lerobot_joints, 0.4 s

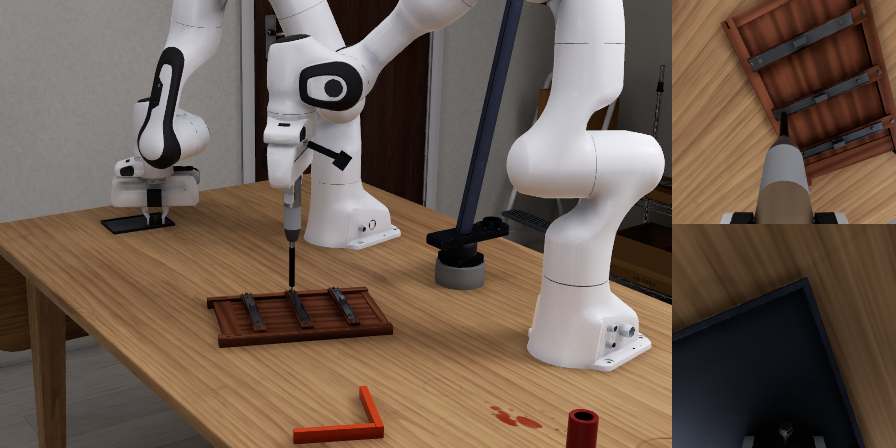R joints -30 24 -9 148 24 9 -126, 365 -653 16, 0 0 -100, -89 45 0, 11. L joints -61 -10 116 130 12 47 1, 357 -69 224, -1 1 -100, 71 70 0, 32. Camera 1359 1529 774, -54 -78 -31, -83 56 2
{"right_j1.pos": -29.8, "right_j2.pos": 23.8, "right_j3.pos": -9.1, "right_j4.pos": 148.2, "right_j5.pos": 24.4, "right_j6.pos": 8.9, "right_j7.pos": -125.7, "right_grip.pos": 14, "left_j1.pos": -61.1, "left_j2.pos": -9.7, "left_j3.pos": 115.9, "left_j4.pos": 130.5, "left_j5.pos": 11.9, "left_j6.pos": 46.6, "left_j7.pos": 1.4, "left_grip.pos": 40}

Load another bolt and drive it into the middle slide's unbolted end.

{"right_j1.pos": -29.9, "right_j2.pos": 23.9, "right_j3.pos": -9.0, "right_j4.pos": 148.2, "right_j5.pos": 24.5, "right_j6.pos": 8.8, "right_j7.pos": -125.8, "right_grip.pos": 0, "left_j1.pos": -61.1, "left_j2.pos": -9.6, "left_j3.pos": 115.8, "left_j4.pos": 130.4, "left_j5.pos": 11.8, "left_j6.pos": 46.7, "left_j7.pos": 1.5, "left_grip.pos": 0}
